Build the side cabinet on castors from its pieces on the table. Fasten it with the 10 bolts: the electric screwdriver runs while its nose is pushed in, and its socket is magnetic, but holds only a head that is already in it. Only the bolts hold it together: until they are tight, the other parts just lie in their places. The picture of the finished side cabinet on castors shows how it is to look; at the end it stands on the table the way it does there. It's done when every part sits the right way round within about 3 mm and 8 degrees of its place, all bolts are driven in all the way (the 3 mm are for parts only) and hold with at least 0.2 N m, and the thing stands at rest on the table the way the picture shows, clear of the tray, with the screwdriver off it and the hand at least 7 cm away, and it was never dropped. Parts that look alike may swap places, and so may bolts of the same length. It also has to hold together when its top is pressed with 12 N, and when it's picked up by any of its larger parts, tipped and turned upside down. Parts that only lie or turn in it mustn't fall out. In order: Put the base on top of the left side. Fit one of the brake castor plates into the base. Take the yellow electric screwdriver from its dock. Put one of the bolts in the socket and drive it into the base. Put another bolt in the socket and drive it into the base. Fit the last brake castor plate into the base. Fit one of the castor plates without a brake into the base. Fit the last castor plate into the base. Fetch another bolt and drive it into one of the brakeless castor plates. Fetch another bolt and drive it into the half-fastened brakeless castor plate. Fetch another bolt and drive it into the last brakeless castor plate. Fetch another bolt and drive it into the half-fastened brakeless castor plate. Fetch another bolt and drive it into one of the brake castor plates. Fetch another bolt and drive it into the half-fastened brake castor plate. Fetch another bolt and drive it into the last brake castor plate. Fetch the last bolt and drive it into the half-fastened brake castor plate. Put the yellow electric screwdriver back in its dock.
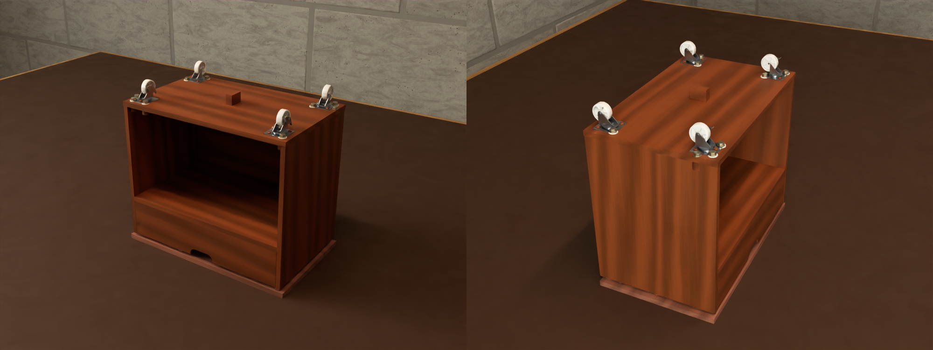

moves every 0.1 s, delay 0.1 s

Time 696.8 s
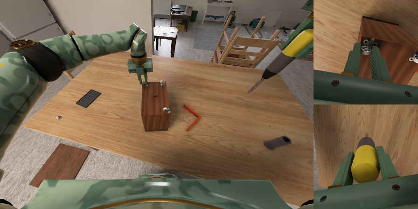C554 R599541329490600498486501599037e631514268 L485600361503600501600497507019e431539309 E500554

L500499499500500500497
hold
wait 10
L500499499500500502500
L500498499500499504500
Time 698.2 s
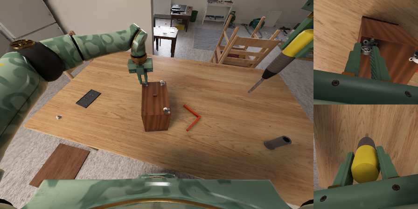C554 R599541329490600498486501599037e631514268 L485600361502600501600498507017e432538309 E500554

hold
L499499498
hold
hold
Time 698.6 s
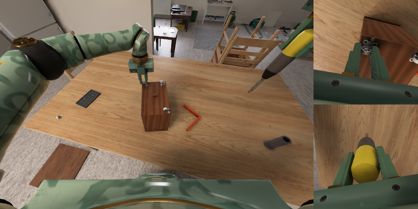C554 R599541329490600498486501599037e631514268 L485600360500600501600500508017e433538310 E500554

hold
hold
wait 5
L499499499
hold
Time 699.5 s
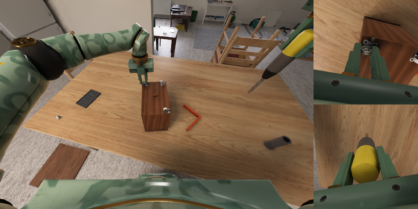C554 R599541329490600498486501599037e631514268 L485600360500600501600500508017e433538309 E500554

hold
L499500499
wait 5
L499501499
L498502499
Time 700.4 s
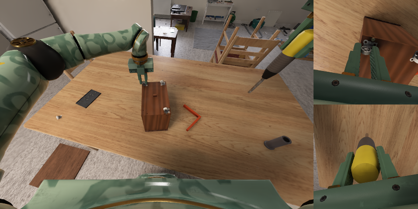C554 R599541329490600498486501599037e631514268 L485600360500600501600500508017e432538309 E500554

hold
L498503499
hold
hold
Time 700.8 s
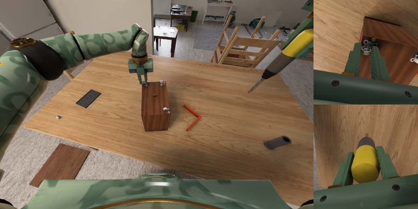C554 R599541329490600498486501599037e631514268 L485600360500600501600500508018e432538310 E500554

hold
hold
hold
hold
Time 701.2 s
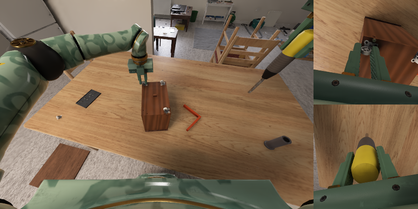C554 R599541329490600498486501599037e631514268 L484601360500600501600500508017e432538309 E500554

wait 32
L500499499
L500497499499501501500
L500495499499501505500
L501495498499501508500
L501496498500501507500
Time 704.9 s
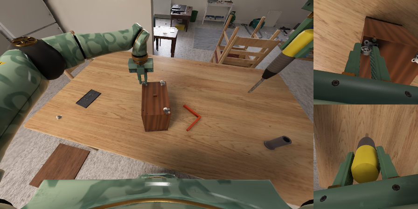C554 R599541329490600498486501599037e631514268 L485600360497600500600503507017e434537310 E500554

hold
hold
hold
hold
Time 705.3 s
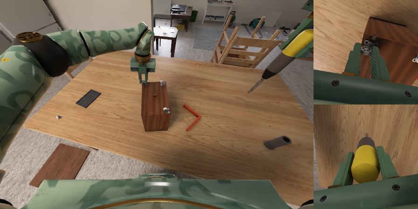C554 R599541329490600498486501599037e631514268 L485599360491600500599509506017e437535310 E500554

hold
hold
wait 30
L500500500
L501501500
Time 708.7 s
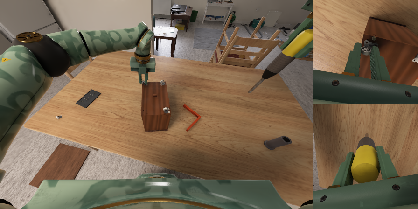C554 R599541329490600498486501599037e631514268 L485599360491600500599509506017e437535310 E500554

L501502499500500501500
L500502499
hold
L500501499
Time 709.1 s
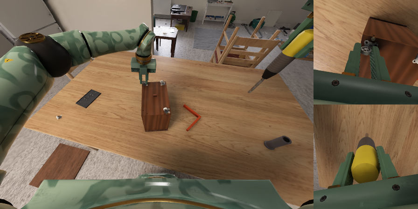C554 R599541329490600498486501599037e631514268 L485600360490599499599510506017e438536310 E500554

L500501499
L500502499
L500499499
hold
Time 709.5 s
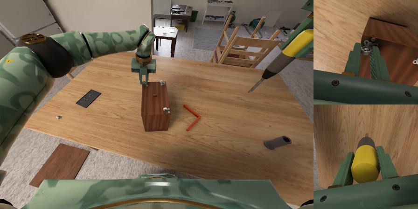C554 R599541329490600498486501599037e631514268 L485600360490599500599510506018e438536310 E500554

hold
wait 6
L499499500
L498499500
L498499501
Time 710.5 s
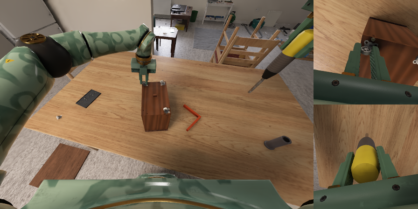C554 R599541329490600498486501599037e631514268 L485600360490600499599510506017e438536310 E500554

L500499501
hold
L500500499
L499501500
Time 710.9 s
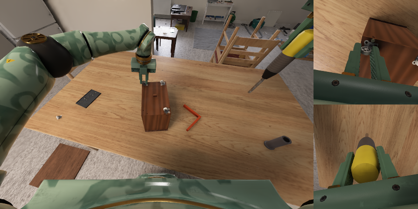C554 R599541329490600498486501599037e631514268 L485600361490600499599510506017e439536310 E500554

hold
hold
L499500499
L499501499
hold
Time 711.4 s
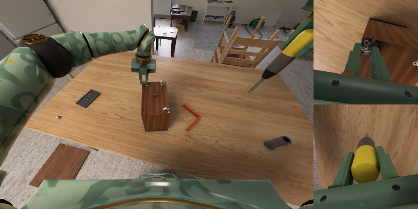C554 R599541329490600498486501599037e631514268 L485601361490599499599510506018e439536310 E500554

L499501499
hold
hold
L500501499
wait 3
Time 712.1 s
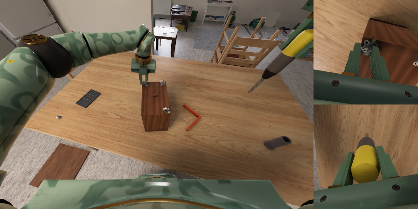C554 R599541329490600498486501599037e631514268 L485601361490600500599510506018e438536310 E500554

hold
hold
hold
hold
hold
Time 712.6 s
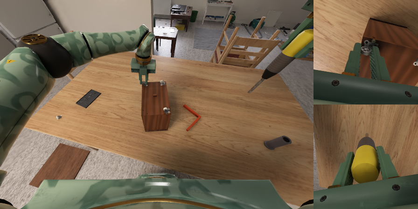C554 R599541329490600498486501599037e631514268 L485601361490600500599510506018e438536310 E500554

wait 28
L499502499
L499502498
hold
L500500500
L500501500
hold
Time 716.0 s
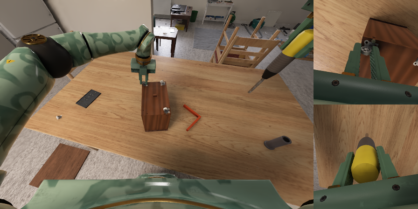C554 R599541329490600498486501599037e631514268 L485601361490600499599510506018e439536310 E500554

hold
hold
hold
hold
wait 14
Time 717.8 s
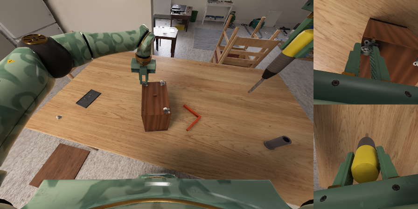C554 R599541329490600498486501599037e631514268 L485601361490600499599510506018e439536310 E500554

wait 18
L499501499
L499502499
hold
hold
hold
L499502498
hold
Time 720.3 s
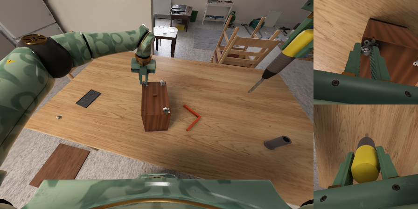C554 R599541329490600498486501599037e631514268 L485601361490600500599510506018e438536310 E500554

hold
L500502498
hold
hold
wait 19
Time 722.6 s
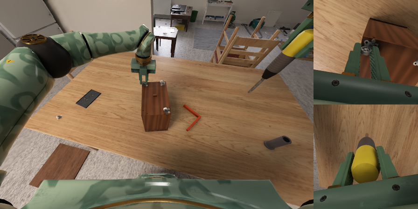C554 R599541329490600498486501599037e631514268 L485601361490600500599510506018e438536310 E500554

hold
L500502498
hold
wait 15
L499502498
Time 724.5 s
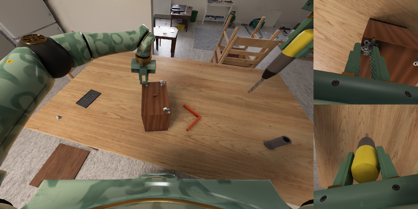C554 R599541329490600498486501599037e631514268 L485601361490600500599510506018e438536310 E500554

L499503498
hold
L499503498499500500500
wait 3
L498503498
hold
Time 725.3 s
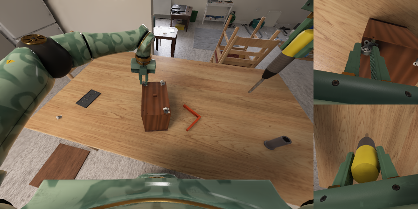C554 R599541329490600498486501599037e631514268 L485601361490600500599510506018e438536310 E500554

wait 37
L499502498
hold
L500502499
L500501499500500500514
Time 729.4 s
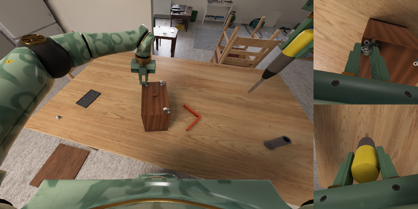C554 R599541329490600498486501599037e631514268 L485601360490600500599510506018e438536310 E500554

L499501499500500500511
hold
hold
hold
L501496499
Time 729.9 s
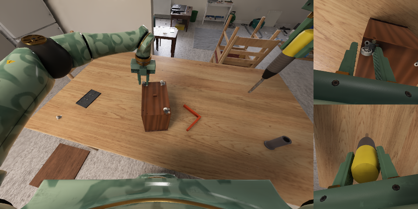C554 R599541329490600498486501599037e631514268 L485601360490600499599510506029e438537310 E500554

L501493500
L500488500
L498487500
L497489499
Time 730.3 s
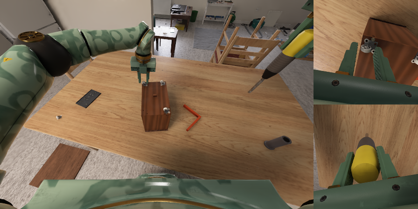C554 R599541329490600498486501599037e631514268 L485598361490600499599510506029e438535310 E500554

L498492499
hold
hold
hold
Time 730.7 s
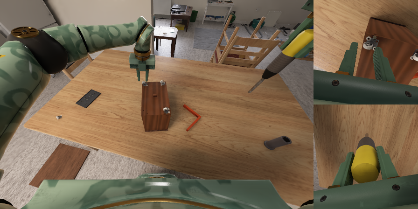C554 R599541329490600498486501599037e631514268 L484596361490600499599510506029e438533310 E500554

hold
L499499499
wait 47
L497498499
L492496498
L483490497500502500500
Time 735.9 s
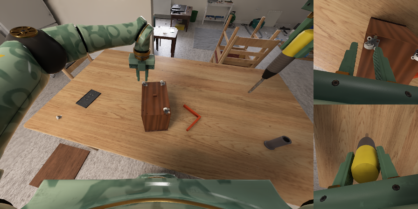C554 R599541329490600498486501599037e631514268 L483595360490600499599510506029e437533310 E500554

L474484495499504499500
L465480492499505499505
L457480491500505499500
L451483490500505499503
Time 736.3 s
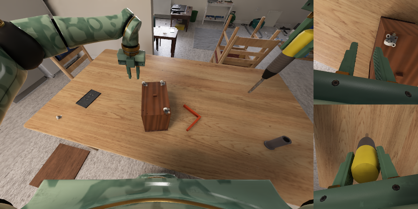C554 R599541329490600498486501599037e631514268 L472589358491600499600509501029e427529308 E500554

L446488490499505499500
L444492488499506500504
L444494487499506500500
L445496487499506499500
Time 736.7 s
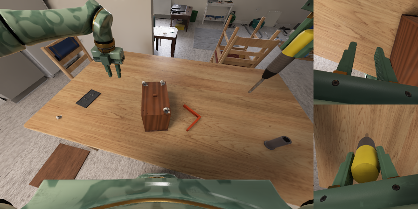C554 R599541329490600498486501599037e631514268 L447584353492600500599507491033e404524297 E500554

L446497488499506499500
L446500489499506500500
L446500491500505500500
L446500490500505499504
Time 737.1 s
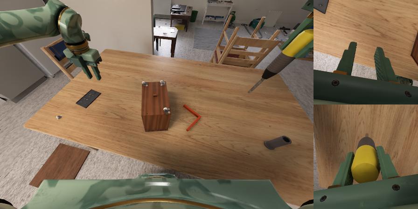C554 R599541329490600498486501599037e631514268 L428584349494600500599506484033e393524289 E500554

L446499489499506499500
L446499488499506500500
L448500488500505500500
L448500487500505500500
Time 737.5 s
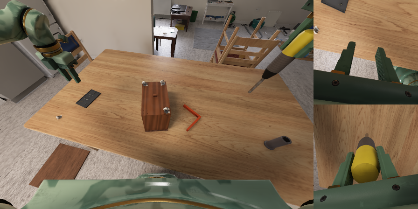C554 R599541329490600498486501599037e631514268 L406584344495600500597505476037e382525278 E500554

L446501487500506500500
L446504488499506500503
L448510489499506499500
L452518489500506499500
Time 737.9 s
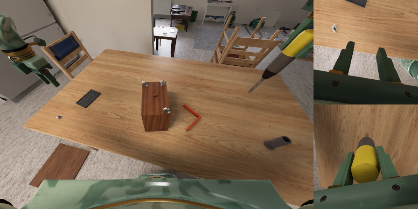C554 R599541329490600498486501599037e631514268 L381586338497600500594503467040e374528266 E500554

L455528489500507500500
L460537491500507500500
L467544495500506500500
L473548497500506499500
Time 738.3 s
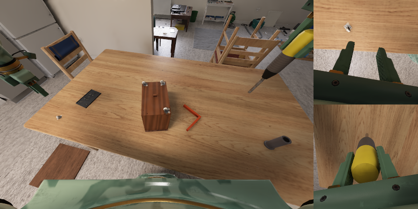C554 R599541329490600498486501599037e631514268 L366598335498600499591502459040e372533263 E500554

L477551497501506499500
L479551496501506500500
L480549496501505500500
L481546497501505499500
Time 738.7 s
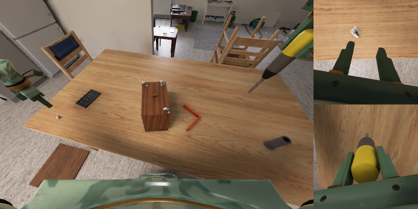C554 R599541329490600498486501599037e631514268 L356619333499600499587501451040e373540266 E500554

L482541496501505499500
L486533495501504500500
L491522496501503500500
L495512498
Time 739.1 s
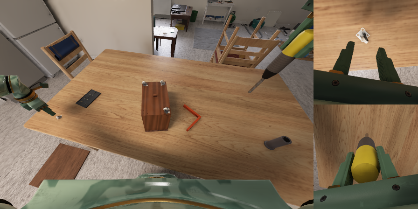C554 R599541329490600498486501599037e631514268 L349635331500600500584500445040e377550271 E500554

L498505499
hold
hold
hold
hold
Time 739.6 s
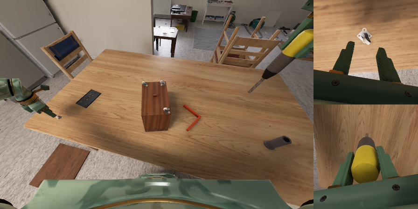C554 R599541329490600498486501599037e631514268 L349637331500600500584500445040e377551271 E500554

hold
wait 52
L500499500500500500504
L500499500500503500500
L501499500500507500500
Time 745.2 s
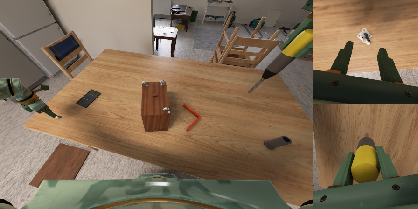C554 R599541329490600498486501599037e631514268 L349637331500600500583500445044e377551271 E500554

L501499499500513500500
L501499499500518500500
L501498499500524500500
L501499500500526500505
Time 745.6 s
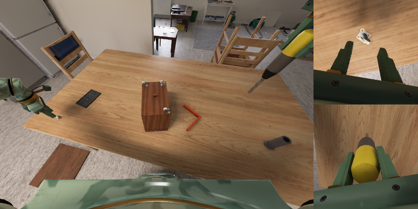C554 R599541329490600498486501599037e631514268 L349636331500600500570500429044e377551271 E500554

L500503500500524500500
L500508500500520500500
L501511499500512500500
L500511498
